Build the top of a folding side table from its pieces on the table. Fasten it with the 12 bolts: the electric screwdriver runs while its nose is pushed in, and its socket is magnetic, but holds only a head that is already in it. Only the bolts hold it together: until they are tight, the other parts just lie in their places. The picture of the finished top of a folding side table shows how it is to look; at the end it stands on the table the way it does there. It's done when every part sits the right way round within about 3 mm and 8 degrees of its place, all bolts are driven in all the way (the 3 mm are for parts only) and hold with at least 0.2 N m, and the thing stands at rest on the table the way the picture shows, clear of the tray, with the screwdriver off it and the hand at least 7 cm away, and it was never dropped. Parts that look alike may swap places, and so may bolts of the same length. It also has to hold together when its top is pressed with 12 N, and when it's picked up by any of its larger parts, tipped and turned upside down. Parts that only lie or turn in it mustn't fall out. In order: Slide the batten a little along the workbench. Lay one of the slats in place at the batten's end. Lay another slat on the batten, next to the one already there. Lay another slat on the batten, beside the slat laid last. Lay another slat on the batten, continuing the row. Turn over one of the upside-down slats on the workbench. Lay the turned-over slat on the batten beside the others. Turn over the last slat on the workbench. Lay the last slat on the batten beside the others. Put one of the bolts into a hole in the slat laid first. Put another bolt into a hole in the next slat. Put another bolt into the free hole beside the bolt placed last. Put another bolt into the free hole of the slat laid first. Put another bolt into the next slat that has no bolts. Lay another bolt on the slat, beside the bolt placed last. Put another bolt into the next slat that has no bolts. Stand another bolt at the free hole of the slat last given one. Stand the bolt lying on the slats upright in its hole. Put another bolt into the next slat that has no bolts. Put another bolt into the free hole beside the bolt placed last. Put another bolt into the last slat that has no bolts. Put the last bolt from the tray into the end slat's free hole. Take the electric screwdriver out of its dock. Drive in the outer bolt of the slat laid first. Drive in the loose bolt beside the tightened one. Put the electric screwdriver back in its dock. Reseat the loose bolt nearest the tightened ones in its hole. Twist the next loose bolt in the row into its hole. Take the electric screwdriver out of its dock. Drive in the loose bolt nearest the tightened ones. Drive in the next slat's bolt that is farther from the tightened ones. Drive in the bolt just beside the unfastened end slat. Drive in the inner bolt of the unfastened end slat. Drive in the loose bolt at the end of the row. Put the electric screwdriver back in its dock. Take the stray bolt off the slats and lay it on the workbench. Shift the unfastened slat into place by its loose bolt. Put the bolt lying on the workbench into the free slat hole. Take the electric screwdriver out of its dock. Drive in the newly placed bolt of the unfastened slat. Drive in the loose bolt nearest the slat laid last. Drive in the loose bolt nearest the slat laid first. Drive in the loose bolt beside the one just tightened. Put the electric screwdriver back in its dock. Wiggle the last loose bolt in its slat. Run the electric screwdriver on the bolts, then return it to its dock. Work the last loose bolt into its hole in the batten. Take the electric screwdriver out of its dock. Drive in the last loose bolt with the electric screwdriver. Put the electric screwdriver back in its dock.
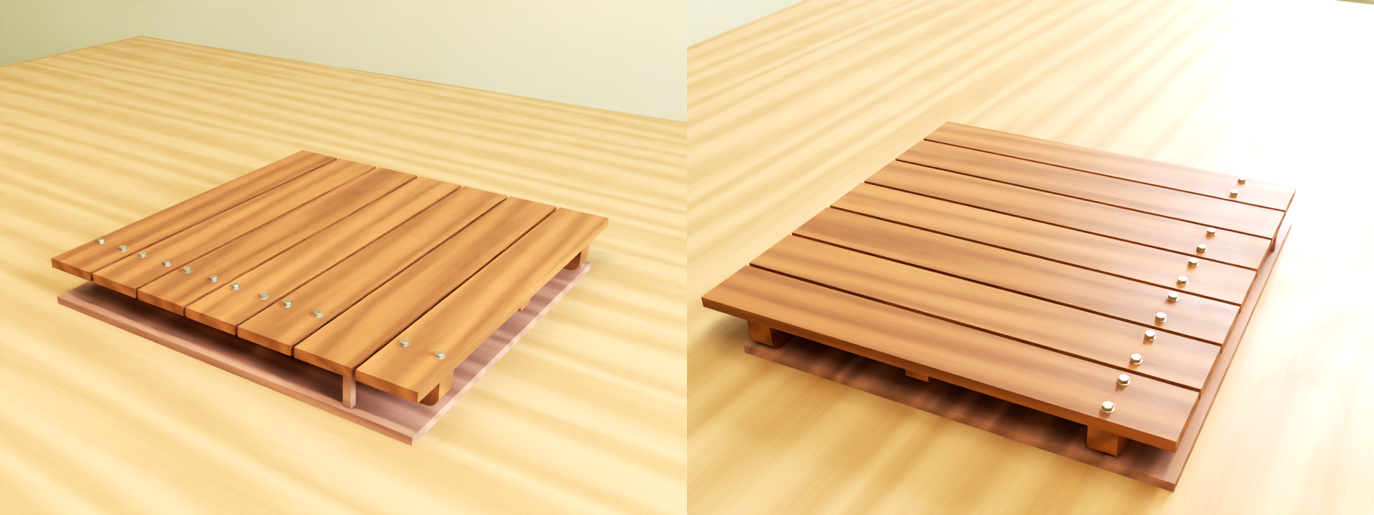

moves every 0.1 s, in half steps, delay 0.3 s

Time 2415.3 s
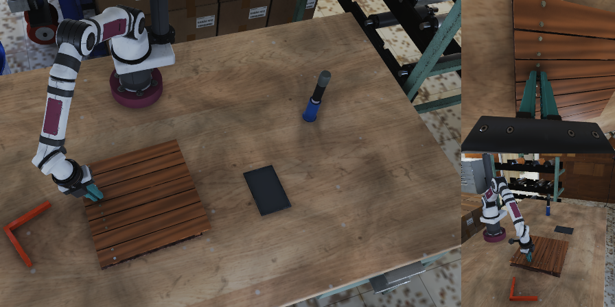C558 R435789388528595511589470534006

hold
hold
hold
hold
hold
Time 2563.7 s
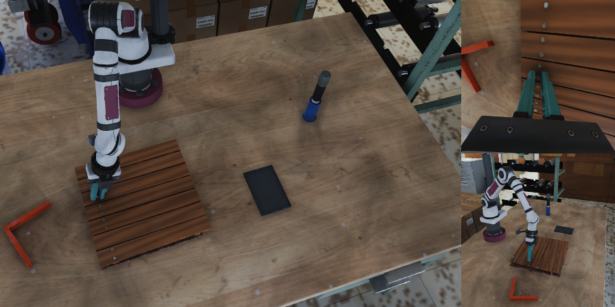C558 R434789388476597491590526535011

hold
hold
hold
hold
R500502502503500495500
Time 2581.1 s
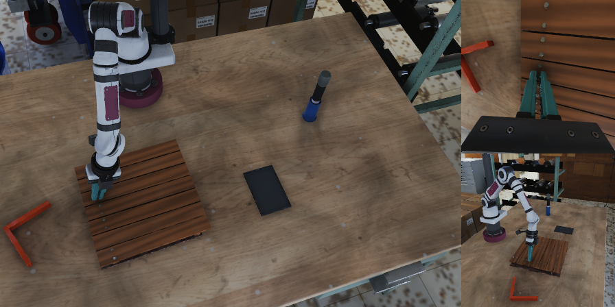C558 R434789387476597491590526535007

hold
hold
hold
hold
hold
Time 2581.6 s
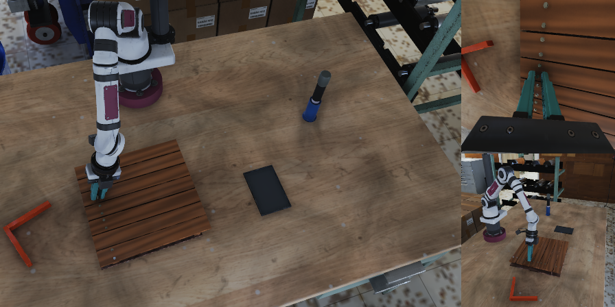C558 R434789388476597491590525535011

hold
R500502502502500498500
R500500502505500493500
R500500500506500487500
R500500500507500482500
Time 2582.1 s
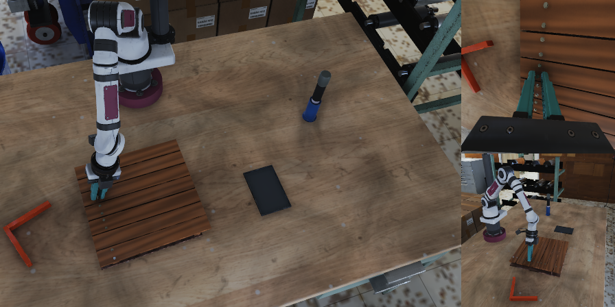C558 R434789388477597491590525535012

R500500500507500481500
R498502500508500478500
R500502500507500481500
hold
hold
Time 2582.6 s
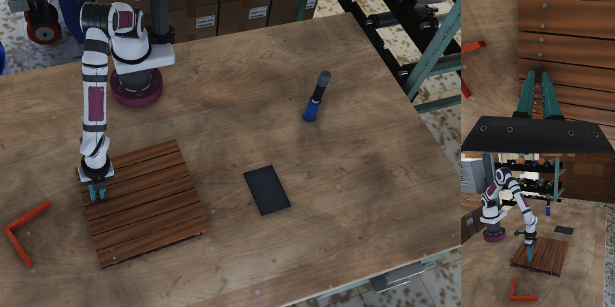C558 R434789388493600498593507536012

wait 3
R500500500500500498500
R500500500501500496500
R500502500503500493500
R500504500503500493500
R500502500501500496500
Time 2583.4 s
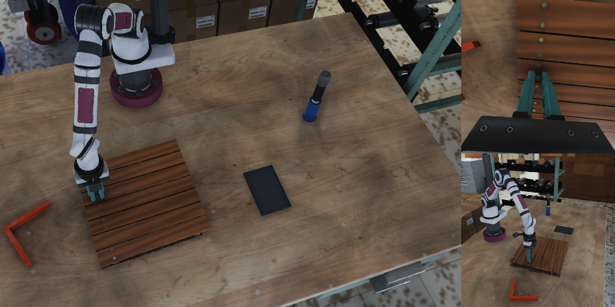C558 R434789388498600499593502536012

R500502500
hold
hold
hold
hold
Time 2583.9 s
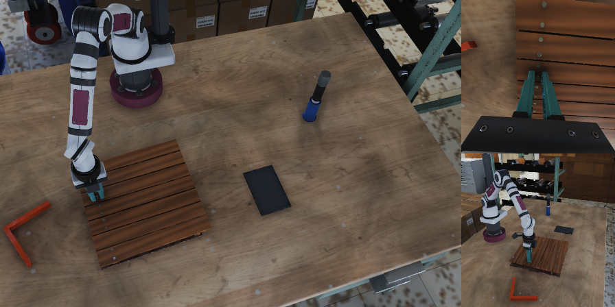C558 R435790388502600501593498536012

hold
hold
R500500500500500500488
hold
hold
hold
R500500500
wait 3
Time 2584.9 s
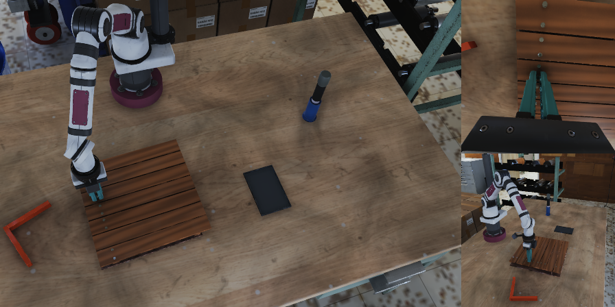C558 R434790388502600501593498536006

hold
hold
hold
hold
hold
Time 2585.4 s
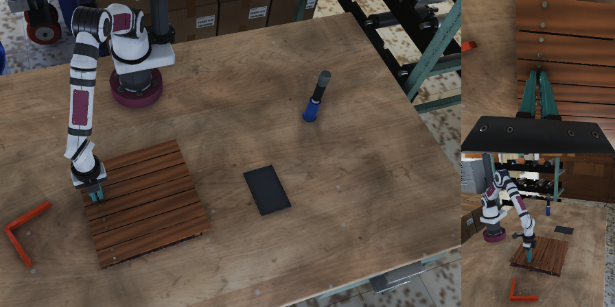C558 R434790388502600501593498536006

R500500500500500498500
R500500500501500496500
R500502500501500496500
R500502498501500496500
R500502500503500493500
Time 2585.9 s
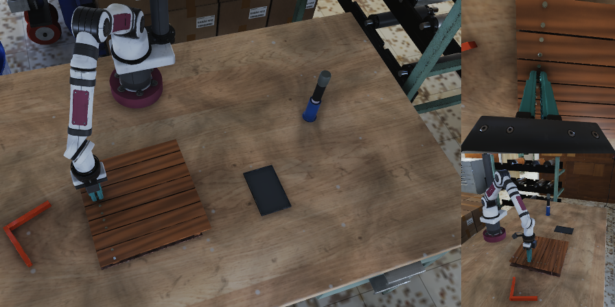C558 R434790388503600501593497536006

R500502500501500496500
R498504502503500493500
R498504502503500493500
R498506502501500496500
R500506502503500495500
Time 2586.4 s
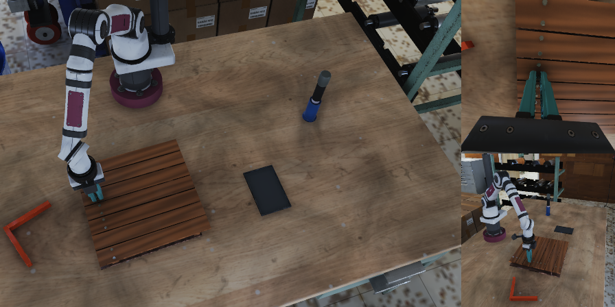C558 R435790388508600503593492536008

R500506502503500495500
R498508500503500495500
R498508500503500495500
R498508500503500495500
R500500500500500500500
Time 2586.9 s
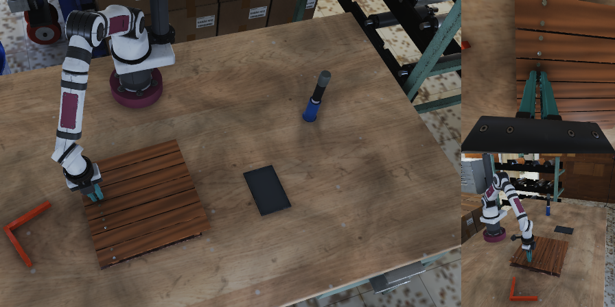C558 R435790388513599505592486536007

hold
R500500498
hold
hold
hold
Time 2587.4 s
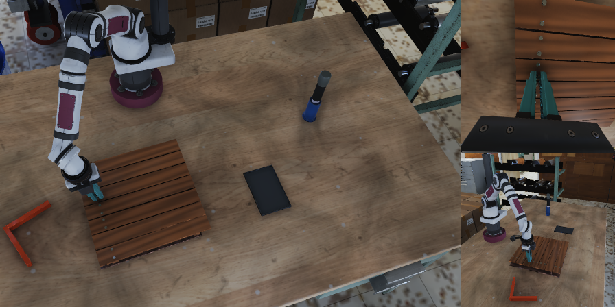C558 R435790388515599506592484535006

hold
hold
hold
hold
R498500500
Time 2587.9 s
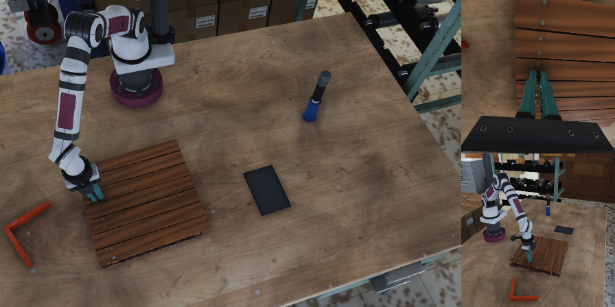C558 R435790388515599506592484535006

hold
hold
hold
hold
hold
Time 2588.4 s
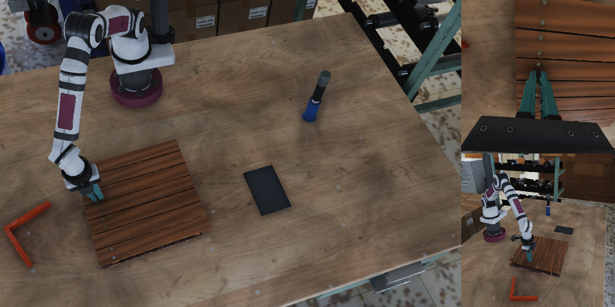C558 R435790388515599506592484535006

hold
hold
hold
hold
hold
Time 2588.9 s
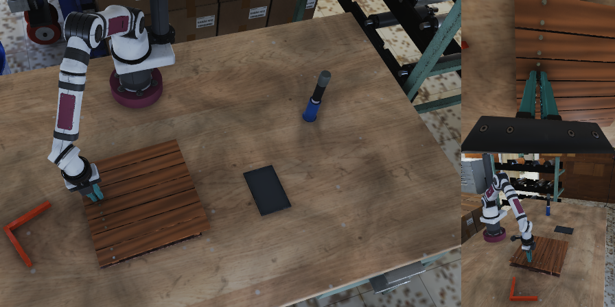C558 R435790388515599506592484535006

hold
hold
hold
hold
hold
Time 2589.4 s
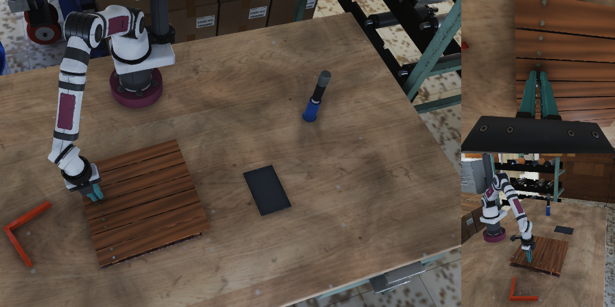C558 R435790388515599506592484535006

hold
hold
hold
hold
hold
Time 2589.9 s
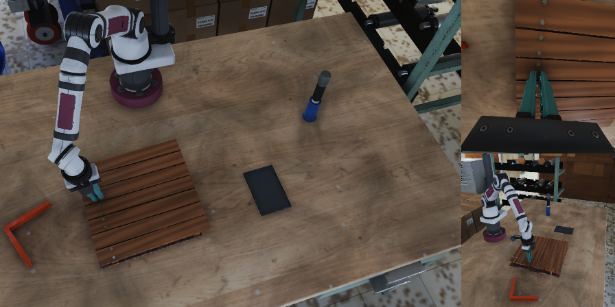C558 R435790388515599506592484535006

hold
hold
hold
hold
hold
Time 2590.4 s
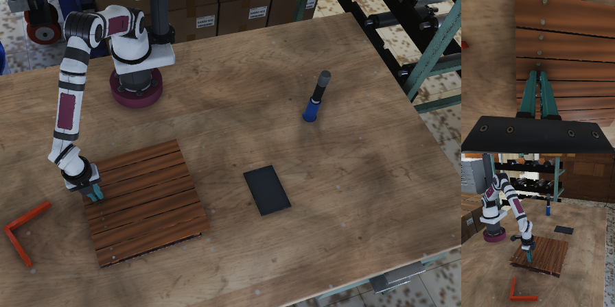C558 R435790388515599506592484536006

hold
hold
hold
hold
hold
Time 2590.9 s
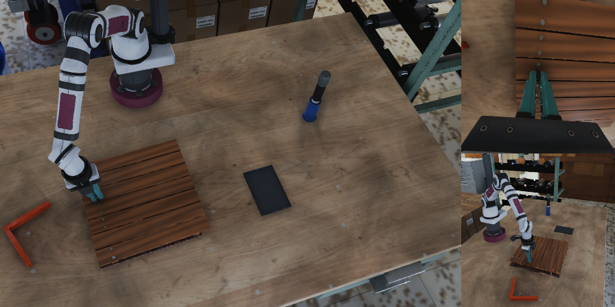C558 R435790388514599506592484535006

hold
hold
hold
hold
hold
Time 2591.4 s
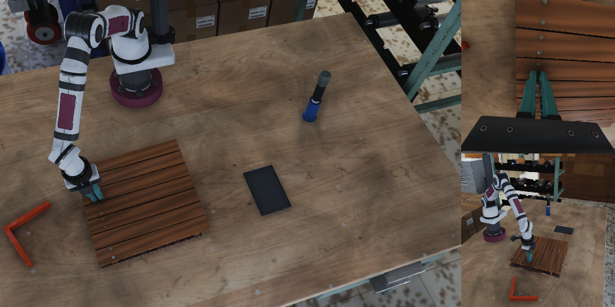C558 R435790388514599506592484535006

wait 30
R500498500
hold
R500496500
hold
R500498500
hold
hold
hold
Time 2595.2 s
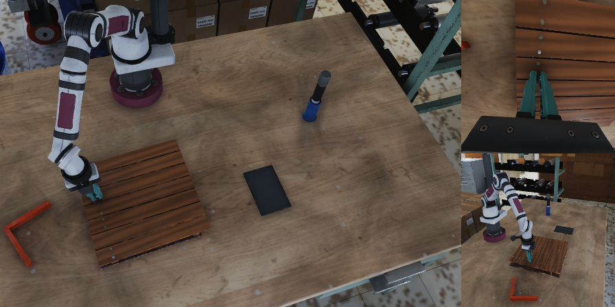C558 R435789388514599506592484535006

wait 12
R500496500
R500494500
R500494500
R500496500
hold
hold
hold
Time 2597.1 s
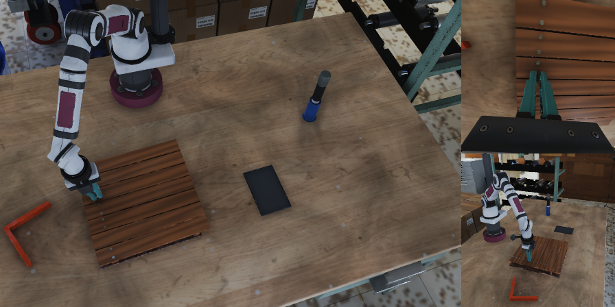C558 R435788388514599506592484535006

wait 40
R500498500
R500498500500498500500
R500496500500494500500
R500496500498484500500
R500496500498474500500
R500498500498468500500
R500500500496464503500
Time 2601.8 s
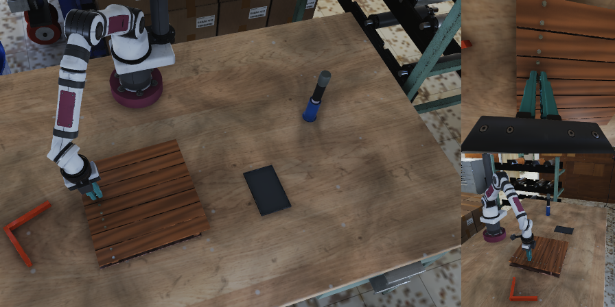C558 R435787388514599506591485539006

R500500500496462503500
R500500500496462503500
R500500500496462501500
R500500500496462501500
R500500500496462503500
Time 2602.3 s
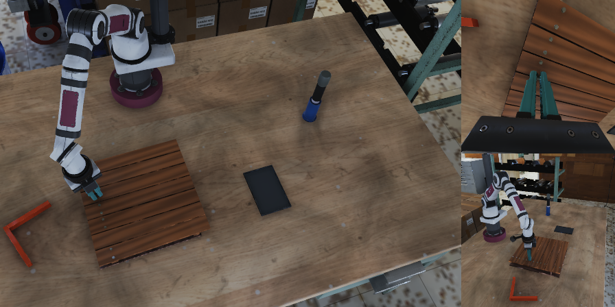C558 R435787388511599507574487566006

R500500500496462503500
R500500500496462501500
R498500500496462501500
R498500500496462503500
R500500500496462503500
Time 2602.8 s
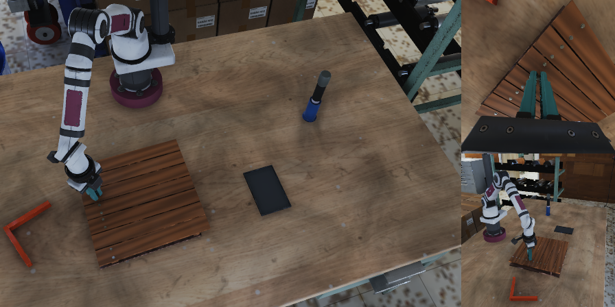C558 R435787388506600507545491589006

R500500500496460503500
R500500500496460501500
R500500498496462501500
R500500498496462503500
R500500500496462503500
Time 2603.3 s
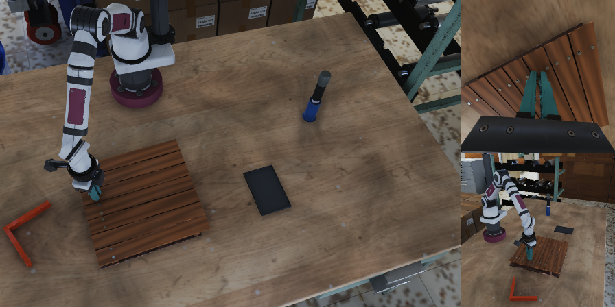C558 R435787388503600505510495599006

R500500500498466500500
R500500500498474500500
R500500500498482500500
hold
R500500500500498500500
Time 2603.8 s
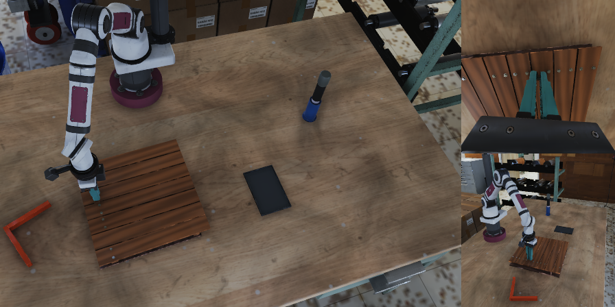C558 R435787388500600502476498597006

hold
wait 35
R502502500
R502504500
R502506500
R502508500
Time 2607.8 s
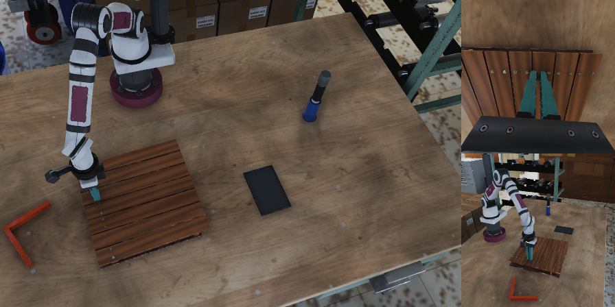C558 R435787388500600502471498596006

R502508500
R500506500
hold
hold
R500500500
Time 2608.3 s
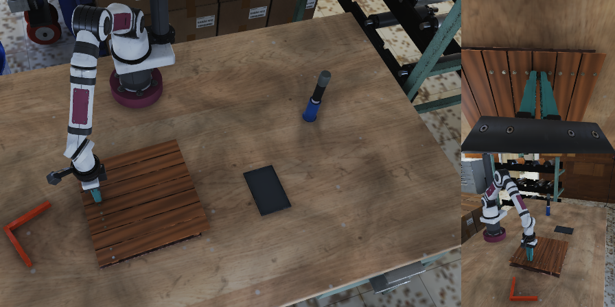C558 R435789388500600502471498596006

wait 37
R500502500
hold
R500502500
R500502500
R500504500
hold
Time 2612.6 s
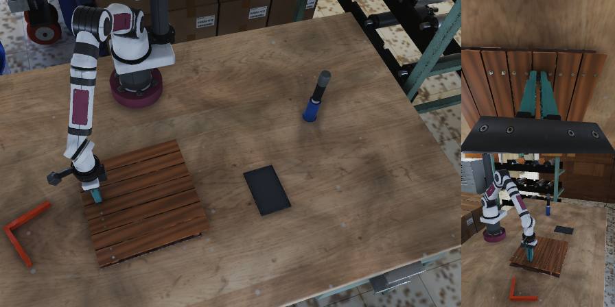C558 R435789388500600502471498596006

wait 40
R500502500
hold
hold
hold
R500502500
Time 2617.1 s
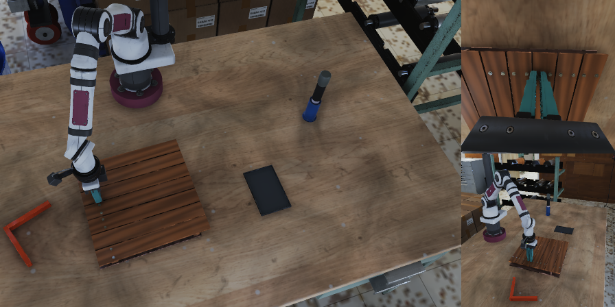C558 R435790388500600502471498596006

hold
hold
hold
hold
hold
hold
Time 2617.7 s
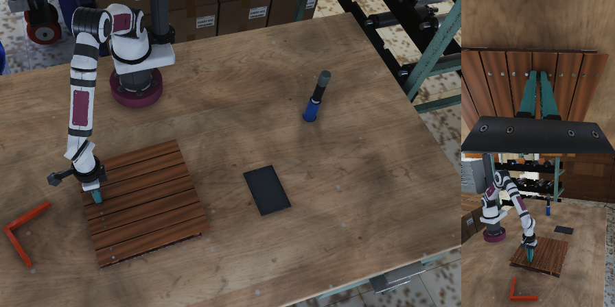C558 R435790388500600502471498596006

hold
hold
hold
hold
R500502500500500500508
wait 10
R498502500
hold
hold
R498502498
hold
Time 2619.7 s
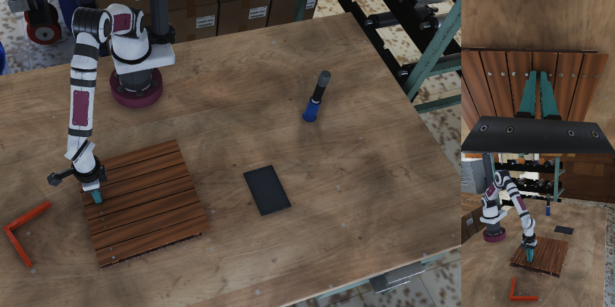C558 R435790388500600502471498596006

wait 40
R498502498500500502515
R498502498500500502504
hold
hold
hold
